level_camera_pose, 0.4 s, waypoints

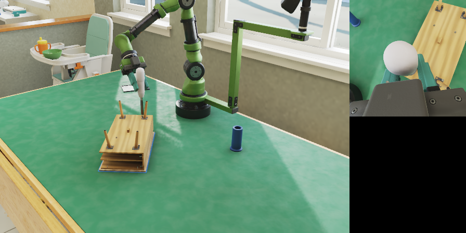R -136 504 1359, 36 71 -61, -86 0 -51, 33. Camera 717, 0 42 91, 100 0 0
R466626590536571439414500449033

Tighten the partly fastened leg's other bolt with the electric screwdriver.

R466627590537571440414500448000
